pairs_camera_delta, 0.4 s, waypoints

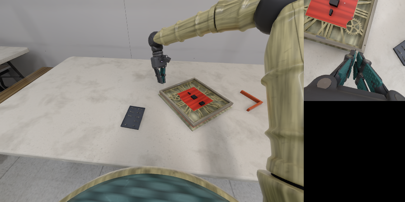R 61 -134 728, 17 88 44, -87 35 -36, 6. Base. Head 6 44. Camera 1263, 0 -71 -70

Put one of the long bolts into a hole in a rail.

position x=+1 y=+7 z=+9 rotation rx=+0.5 ry=+0.7 rz=-0.7 grip=-1 | base forward=+0 left=+0 turn_left=+0.0
